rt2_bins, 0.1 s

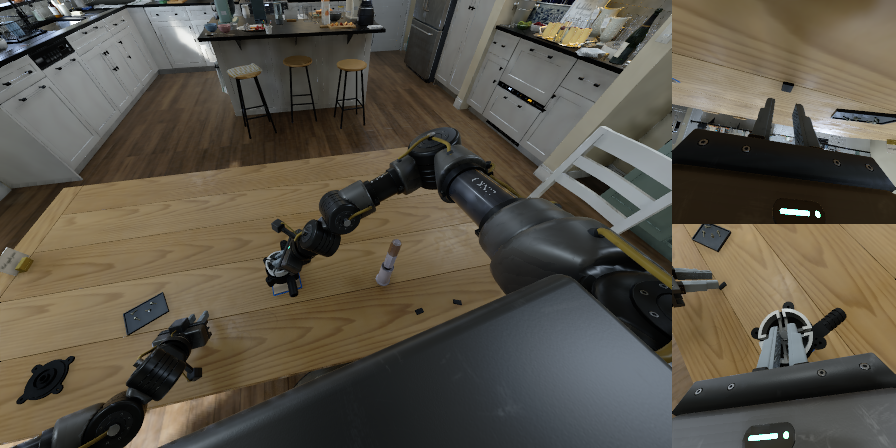R 489 19 900, 36 55 -75, 85 -53 2, 12. L 446 284 800, 74 -7 -67, 9 100 0, 26. Base. Camera 122 -26 1484, 59 -22 -78, -35 -94 0

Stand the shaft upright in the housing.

0 128 128 126 128 128 128 255 128 128 128 128 128 128 194 128 128 128
